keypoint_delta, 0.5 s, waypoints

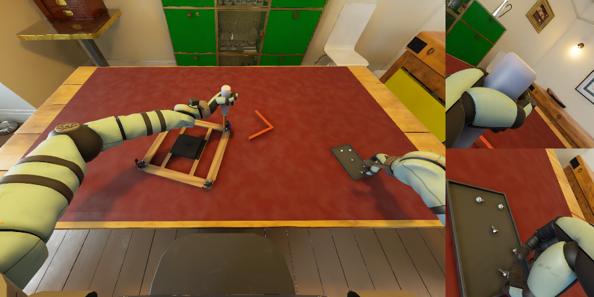R 537 512 239, 0 100 0, 62 0 79, 2, tips 15 29 91, 15 50 91, 5 36 62. L 59 351 429, 97 -2 -24, -23 6 -97, 0, tips 30 -54 86, 16 -29 62, 5 -27 61. Base. Head 0 46. Camera 539, 0 84 55, 100 0 0

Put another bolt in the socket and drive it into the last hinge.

R501501498503499505497499498t500500500i500500500m500500500 L500448500500500500500500500t498490494i500492479m499490486 B500500500 E499500
